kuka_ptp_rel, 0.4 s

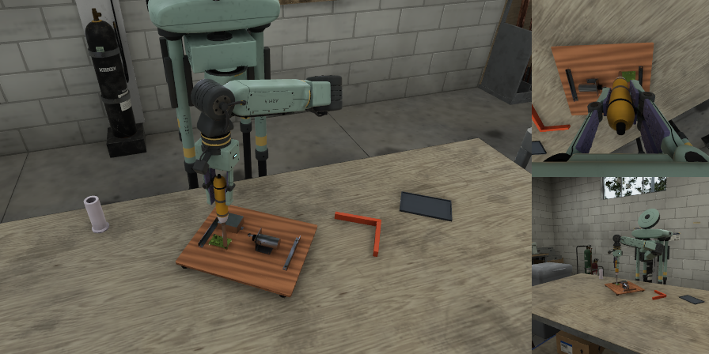R joints -42 105 71 107 69 102 -31, 657 -111 203, 0 -1 -100, -63 -78 1, 29. Torso joints 592. Base. Camera 1392 -207 779, -78 22 -58, 28 96 -1

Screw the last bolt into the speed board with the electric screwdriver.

PTP_REL {A1 -0.12, A2 -0.25, A3 0.28, A4 0.33, A5 0.27, A6 -0.27, A7 -0.05}
GRIP(0.3)
